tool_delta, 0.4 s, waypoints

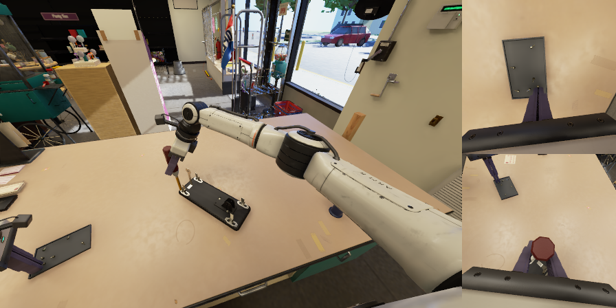R -230 416 418, -50 87 0, 0 0 100, 30. L -589 556 140, -4 100 -2, 62 1 -79, 2. Base. Head -14 40. Camera 571, 0 64 77, 100 0 0

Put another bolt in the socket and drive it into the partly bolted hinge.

R500500501500500500470 L500500502500500500499 B500500500
